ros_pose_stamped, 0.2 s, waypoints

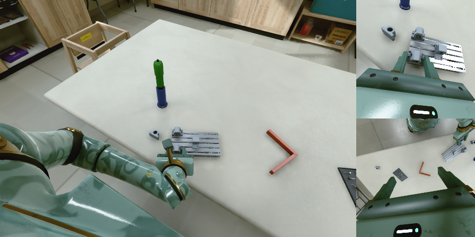R 369 -183 467, 1 0 -100, 0 100 0, 110. L 383 190 39, 71 37 -60, 47 -88 1, 41. Base. Camera 132 38 604, 53 31 -79, 50 -87 0
right_pose: {position: {x: 0.3691, y: -0.1827, z: 0.4674}, orientation: {x: -0.001, y: 1.000, z: 0.002, w: 0.004}}
right_gripper: {position: 0.1100}
left_pose: {position: {x: 0.3827, y: 0.1898, z: 0.0391}, orientation: {x: -0.868, y: -0.217, z: -0.435, w: 0.104}}
left_gripper: {position: 0.0412}
base: {forward: 0.0000, left: 0.0000, turn_left: 0.000}

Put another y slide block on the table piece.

right_pose: {position: {x: 0.3690, y: -0.1828, z: 0.4674}, orientation: {x: -0.001, y: 1.000, z: 0.001, w: 0.004}}
left_pose: {position: {x: 0.3834, y: 0.1894, z: 0.0355}, orientation: {x: -0.869, y: -0.215, z: -0.434, w: 0.104}}
left_gripper: {position: 0.0310}
base: {forward: -0.0001, left: 0.0000, turn_left: 0.000}
